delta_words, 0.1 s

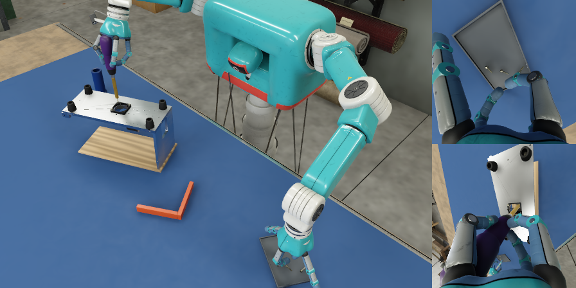R -299 601 1033, -20 91 -36, 93 29 21, 23, tips 0 -22 121, 16 0 118, 0 15 118, -20 0 120. L 187 863 548, 0 100 1, 86 -1 50, 8, tips 0 11 111, 96 0 109, 0 -11 111, -96 0 109. Base. Camera 910, 0 66 75, 100 -1 0

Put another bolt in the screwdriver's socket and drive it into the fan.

R down 1 tipaway 0 close 14t500525484i478489486m498485491r531490478 L right 0 open 1t500500500i501500500m500500500r499500500 B500500500
